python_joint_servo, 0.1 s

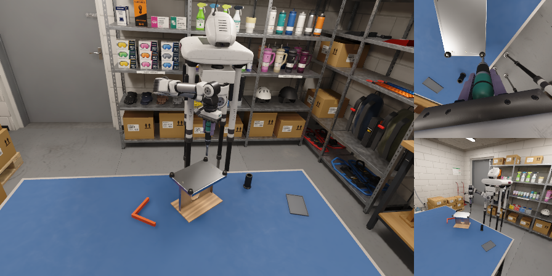R joints 81 103 -67 123 -66 101 90, 590 -103 1124, 0 0 -100, -68 -73 0, 32. Torso joints 689. Base. Camera 1636 -299 1700, -85 16 -50, 14 99 7
arm.servo_j([1.414, 1.804, -1.177, 2.146, -1.153, 1.761, 1.568])
arm.gripper.move(0.032)
torso.move(0.689)
base.move(0.000, 0.000, 0.000)

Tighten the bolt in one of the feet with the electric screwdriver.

arm.servo_j([1.421, 1.824, -1.208, 2.134, -1.157, 1.729, 1.456])
arm.gripper.move(0.001)
torso.move(0.688)
